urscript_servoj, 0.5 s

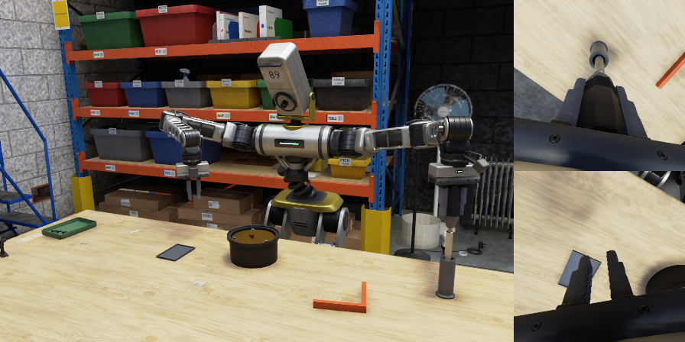R joints 124 63 -120 120 -77 84 -165, 369 -262 163, -1 1 -100, -61 79 1, 19. L joints 117 63 -110 48 -84 101 15, 459 575 236, 1 1 -100, 51 -86 0, 34. Torso joints 331. Base. Camera 1634 596 602, -88 -42 -23, -43 90 -3
servoj([2.1581, 1.1009, -2.0867, 2.1031, -1.3415, 1.4582, -2.8834]) # right
rq_move(210) # right
servoj([2.0359, 1.0927, -1.9132, 0.8439, -1.4664, 1.7570, 0.2570]) # left
rq_move(177) # left
set_torso([0.331])
set_base([0.000, 0.000, 0.0000])

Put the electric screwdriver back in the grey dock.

servoj([2.1584, 1.1021, -2.0870, 2.1040, -1.3422, 1.4582, -2.8828]) # right
servoj([1.8766, 1.1635, -1.9118, 0.9549, -1.4403, 1.5842, 0.3050]) # left
rq_move(200) # left
